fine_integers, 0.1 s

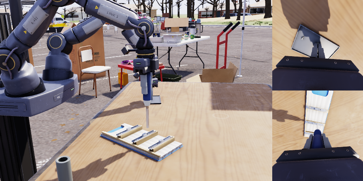R 602 -180 970, 1 -1 -100, 27 96 -1, 30. L 524 339 775, 0 0 -100, -58 82 -1, 2. Base. Camera 775 -1106 1231, -22 94 -27, 98 22 -4
60208,-17974,97041,4325,30963,-126,3050,52371,33938,77501,-9519,29926,-77,158,0,0,0

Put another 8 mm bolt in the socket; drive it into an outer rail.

60047,-17536,97305,4257,30977,-129,7,52292,34037,77565,-9533,29937,-40,279,2,-7,-2
